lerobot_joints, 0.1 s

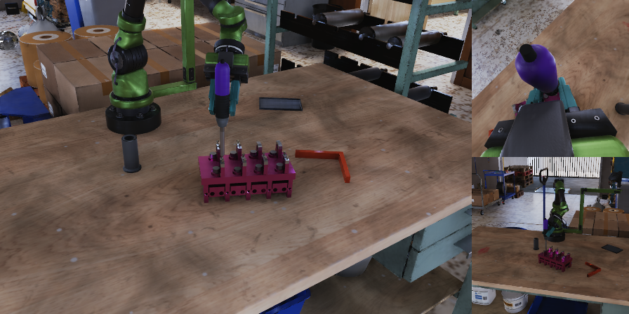R joints -21 15 -3 105 -68 56 77, 488 24 229, 54 -46 -70, -64 -76 0, 33. Camera 1270 -463 631, -72 49 -49, 55 84 2
{"j1.pos": -21.2, "j2.pos": 14.6, "j3.pos": -2.9, "j4.pos": 104.5, "j5.pos": -68.5, "j6.pos": 55.8, "j7.pos": 76.8, "grip.pos": 35}

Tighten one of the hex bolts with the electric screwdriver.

{"j1.pos": -21.3, "j2.pos": 14.7, "j3.pos": -2.9, "j4.pos": 104.6, "j5.pos": -68.7, "j6.pos": 55.9, "j7.pos": 77.2, "grip.pos": 0}
